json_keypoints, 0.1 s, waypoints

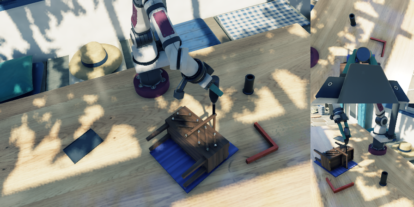R 363 172 258, -17 50 -85, 94 33 0, 32. Camera 971 -83 947, -67 5 -74, 24 96 -14
{"arm": {"points": [383.9, 112.4, 359.6, 338.9, 164.0, 257.7, 387.9, 181.0, 257.9]}}

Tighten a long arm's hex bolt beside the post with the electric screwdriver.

{"arm": {"points": [393.2, 103.2, 366.4, 362.6, 159.7, 264.5, 381.4, 166.5, 264.6]}}
